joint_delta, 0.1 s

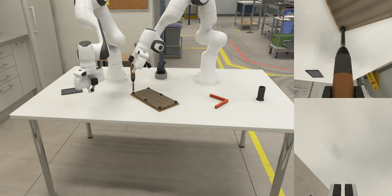R joints -47 22 44 132 -27 35 -41, 580 -369 885, 0 0 -100, -86 51 0, 5. L joints 47 15 12 136 -1 1 -6, 358 -157 945, 20 -44 -88, 91 42 0, 30. Camera 1842 161 1439, -90 -14 -42, -14 99 -3

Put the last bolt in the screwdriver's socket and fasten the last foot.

R500500500500500500500502 L501502498502499496501470
